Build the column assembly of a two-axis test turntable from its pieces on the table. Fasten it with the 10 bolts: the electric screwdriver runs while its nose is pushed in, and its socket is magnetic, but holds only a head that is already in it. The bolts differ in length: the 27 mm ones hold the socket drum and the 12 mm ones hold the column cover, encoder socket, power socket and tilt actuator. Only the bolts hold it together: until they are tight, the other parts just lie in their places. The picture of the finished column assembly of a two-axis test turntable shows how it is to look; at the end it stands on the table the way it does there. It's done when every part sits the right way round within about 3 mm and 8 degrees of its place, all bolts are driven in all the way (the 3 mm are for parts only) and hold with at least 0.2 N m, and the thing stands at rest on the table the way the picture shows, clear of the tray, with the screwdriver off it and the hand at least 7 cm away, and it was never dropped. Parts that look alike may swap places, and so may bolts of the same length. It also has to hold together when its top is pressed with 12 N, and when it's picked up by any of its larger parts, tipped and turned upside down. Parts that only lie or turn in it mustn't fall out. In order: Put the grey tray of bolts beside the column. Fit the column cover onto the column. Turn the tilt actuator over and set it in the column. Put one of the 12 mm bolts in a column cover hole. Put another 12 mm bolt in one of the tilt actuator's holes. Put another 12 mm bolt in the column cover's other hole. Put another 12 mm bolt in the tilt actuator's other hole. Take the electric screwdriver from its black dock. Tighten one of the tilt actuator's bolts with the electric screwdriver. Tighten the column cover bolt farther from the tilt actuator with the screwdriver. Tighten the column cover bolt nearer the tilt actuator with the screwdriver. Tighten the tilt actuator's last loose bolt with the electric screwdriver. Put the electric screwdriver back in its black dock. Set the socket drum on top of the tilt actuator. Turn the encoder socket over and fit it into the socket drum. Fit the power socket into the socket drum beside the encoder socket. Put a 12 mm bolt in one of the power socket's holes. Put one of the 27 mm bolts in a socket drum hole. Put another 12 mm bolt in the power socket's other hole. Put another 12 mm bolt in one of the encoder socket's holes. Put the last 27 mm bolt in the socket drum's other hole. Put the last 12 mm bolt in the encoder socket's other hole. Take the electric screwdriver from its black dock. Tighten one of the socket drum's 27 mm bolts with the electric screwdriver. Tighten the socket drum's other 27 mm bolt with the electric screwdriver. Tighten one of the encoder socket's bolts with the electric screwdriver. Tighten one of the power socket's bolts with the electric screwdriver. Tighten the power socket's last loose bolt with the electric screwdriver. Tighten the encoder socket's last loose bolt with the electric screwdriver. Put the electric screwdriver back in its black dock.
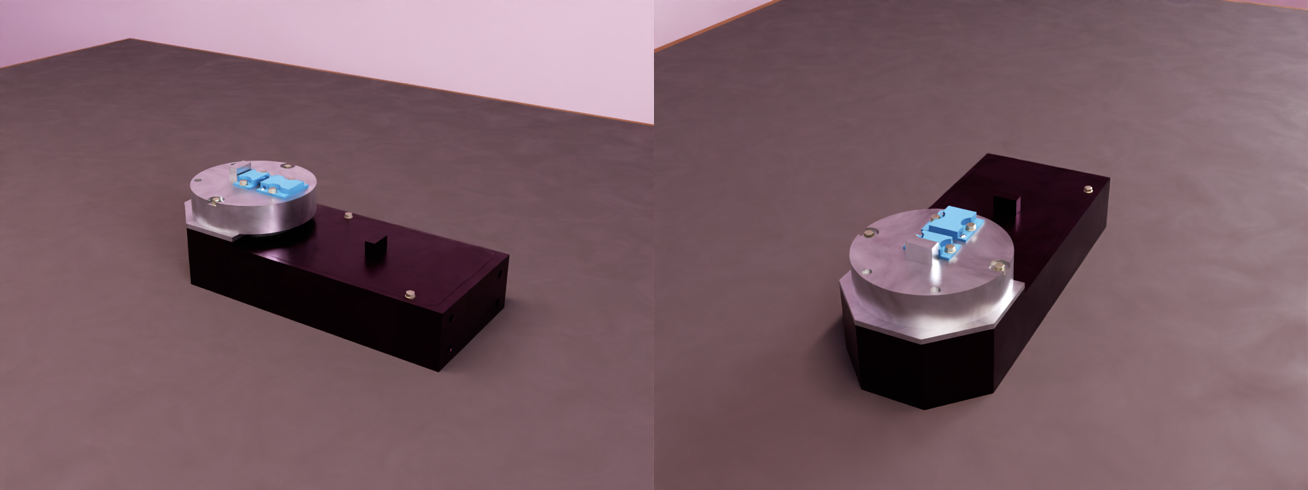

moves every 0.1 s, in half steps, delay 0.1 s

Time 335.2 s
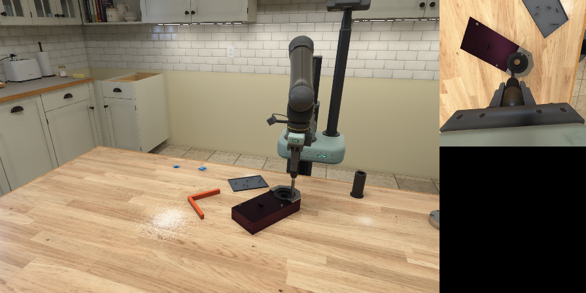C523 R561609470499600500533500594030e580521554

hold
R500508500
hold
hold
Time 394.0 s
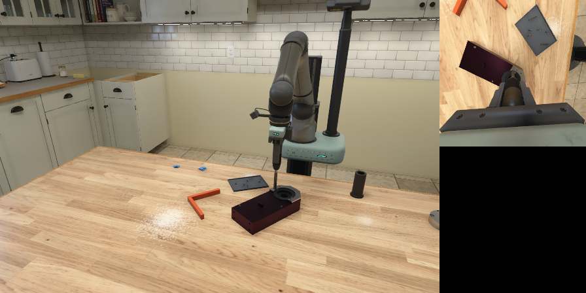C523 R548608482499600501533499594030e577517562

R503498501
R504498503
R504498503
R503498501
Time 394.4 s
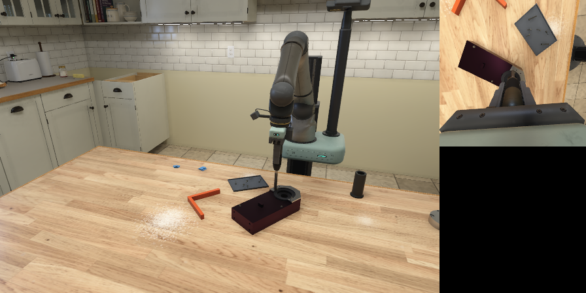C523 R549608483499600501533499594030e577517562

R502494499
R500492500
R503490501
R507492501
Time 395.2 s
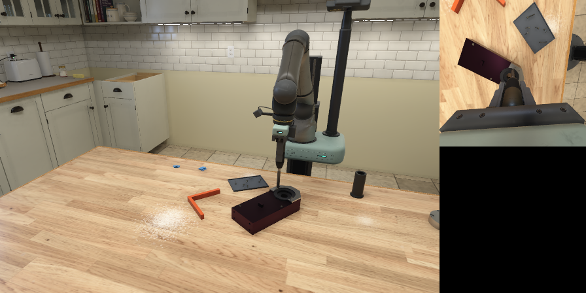C523 R551606483499600501533499594030e579516563

hold
R500498500
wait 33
R495502503
R491506505
R493506504
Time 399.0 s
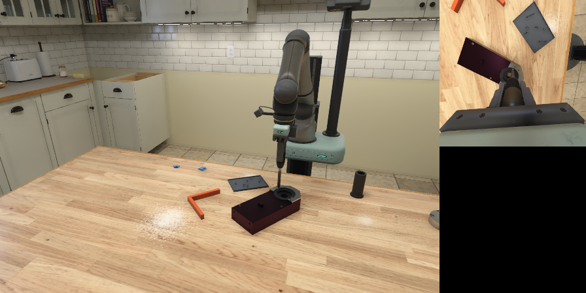C523 R551606483499600501533499594030e578516563

R499504503
R501504502
hold
R501500502
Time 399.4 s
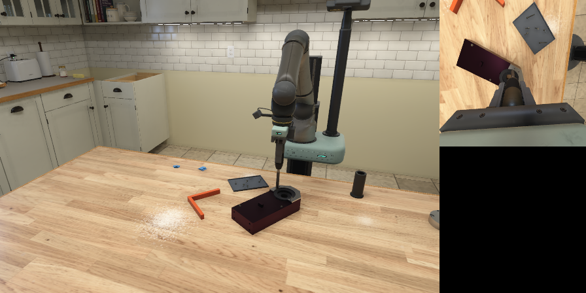C523 R550608483499600501533499594030e578516563

R504500503
hold
R504500500
R503500501
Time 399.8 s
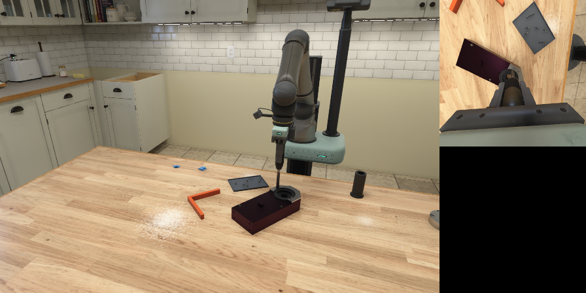C523 R551608484499600501533500594030e579516563

R500500500
R497500499501500497500
hold
hold
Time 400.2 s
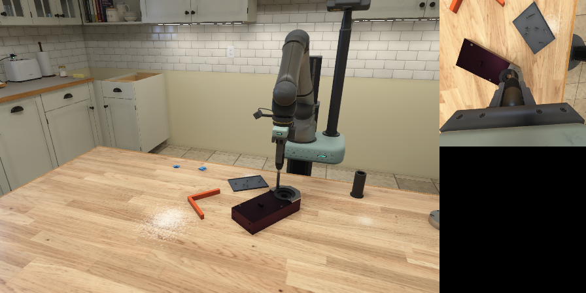C523 R551608483499600501533499594030e578516563

hold
hold
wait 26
R501498502
hold
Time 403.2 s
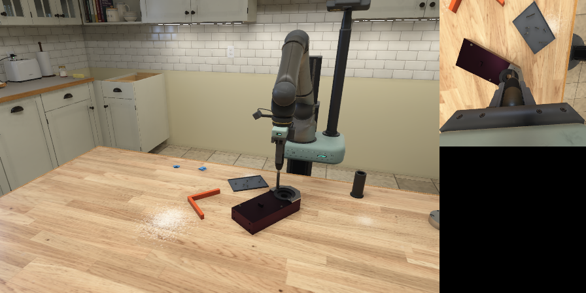C523 R551608483499600501533499594030e578516563

R501500502
R501504502
R501506502
R500506500
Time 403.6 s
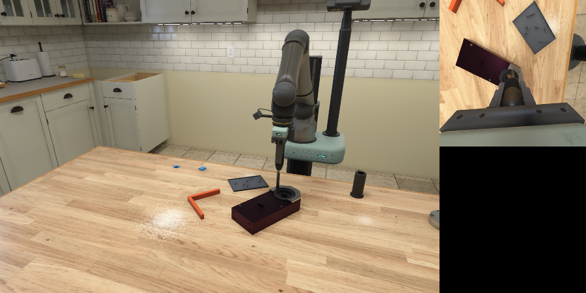C523 R551608484499600500533500594030e578516563

R500508500
R500510500
R500512500
hold
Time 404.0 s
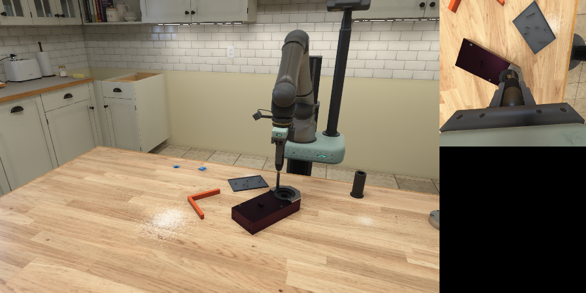C523 R551609483499600501533500594030e578516563

hold
R503510501
R503510501
hold
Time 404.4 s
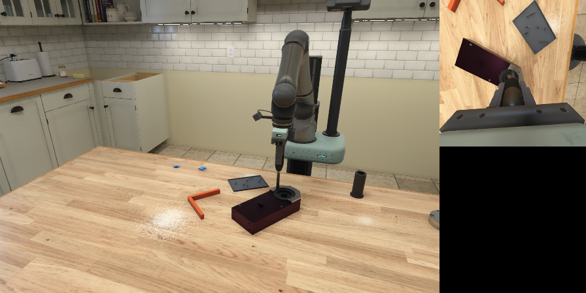C523 R551609484499600501533500594030e578516563

hold
hold
hold
hold
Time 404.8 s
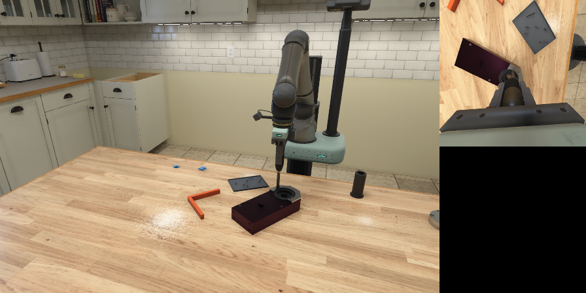C523 R551609484499600501533499594030e578516563

hold
R500510500
hold
hold
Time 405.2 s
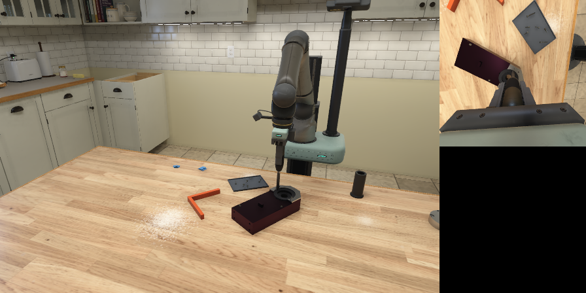C523 R551609484499600501533499594030e578516563

hold
hold
R500510500
hold
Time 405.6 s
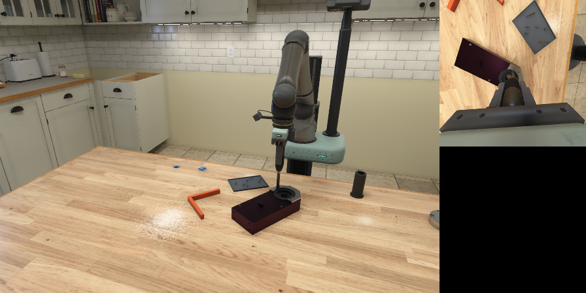C523 R551610484499600501533499594030e578516562

hold
hold
hold
hold
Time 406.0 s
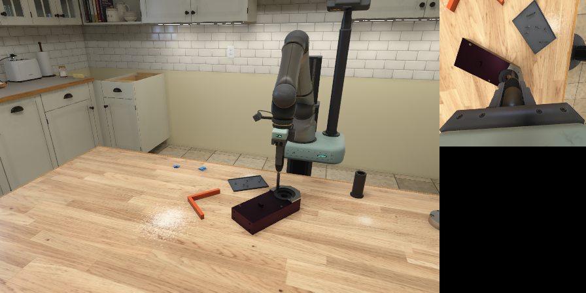C523 R551610484499600501533499594030e578516562

hold
hold
R500510500
hold
